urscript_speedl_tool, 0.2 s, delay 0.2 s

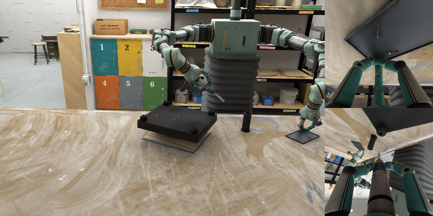R 223 397 1260, 73 65 23, -19 -13 97, 23, tips 0 -19 146, 19 10 146, -17 9 146. L 743 624 1266, -1 96 27, -86 13 -50, 0, tips 0 4 145, 4 -3 145, -6 -4 147. Base. Camera 641, 0 38 93, 100 -1 0

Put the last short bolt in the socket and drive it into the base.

speedl(in_tool([0.000, -0.001, 0.002, 0.00, 0.00, 0.00]), a=5) # right
rq_move(214) # right
set_thumb([0.000, 0.000, 0.000]) # right
set_index([0.000, 0.000, 0.000]) # right
set_middle([0.000, 0.000, 0.000]) # right
speedl(in_tool([-0.010, -0.008, -0.048, 0.00, 0.00, 0.00]), a=5) # left
rq_move(168) # left
set_thumb([0.000, 0.000, 0.000]) # left
set_index([0.000, 0.000, 0.000]) # left
set_middle([0.000, 0.000, 0.000]) # left
set_base([0.000, 0.000, 0.00])
